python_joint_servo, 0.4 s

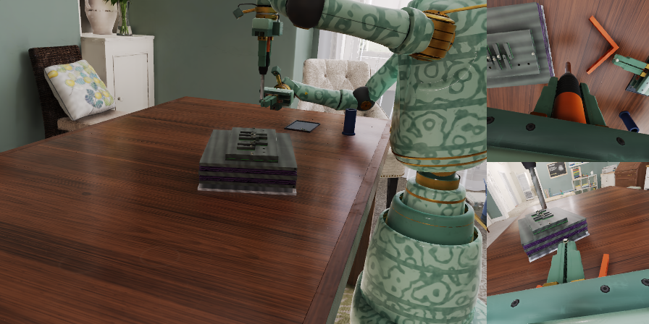R joints 44 10 -32 78 119 -69 -55, 559 54 116, 9 99 -10, 100 -9 0, 2. L joints 113 36 -85 94 144 -126 104, 529 177 261, 0 1 -100, 0 -100 -1, 30. Torso joints 241. Base. Camera 107 1447 391, 33 -89 -31, -93 -36 4
right.servo_j([0.771, 0.172, -0.555, 1.358, 2.077, -1.196, -0.956])
right.gripper.move(0.002)
left.servo_j([1.975, 0.629, -1.487, 1.641, 2.515, -2.204, 1.814])
left.gripper.move(0.030)
torso.move(0.241)
base.move(0.000, 0.000, 0.000)

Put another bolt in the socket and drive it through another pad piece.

right.servo_j([0.770, 0.171, -0.555, 1.356, 2.078, -1.196, -0.957])
right.gripper.move(0.000)
left.servo_j([1.978, 0.377, -1.486, 1.444, 2.490, -2.181, 1.854])
left.gripper.move(0.000)
